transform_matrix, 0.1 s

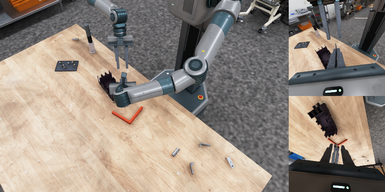R 588 -11 230, 31 37 -88, -77 64 0, 36. L 622 34 189, -55 -66 -50, -77 64 0, 4. Base. Camera 1073 665 1083, -41 -42 -81, -72 69 0
right matrix: -0.562 -0.767 0.310 0.588 -0.672 0.641 0.370 -0.011 -0.482 0.000 -0.876 0.230; gripper: 0.036
left matrix: -0.320 -0.769 -0.553 0.622 -0.390 0.639 -0.663 0.034 0.863 0.004 -0.505 0.189; gripper: 0.004
base: 0.000 0.000 0.000

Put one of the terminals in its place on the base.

right matrix: -0.562 -0.766 0.311 0.587 -0.672 0.642 0.369 -0.011 -0.483 -0.001 -0.876 0.230
left matrix: -0.312 -0.770 -0.557 0.613 -0.379 0.639 -0.670 0.017 0.871 0.003 -0.491 0.183; gripper: 0.000
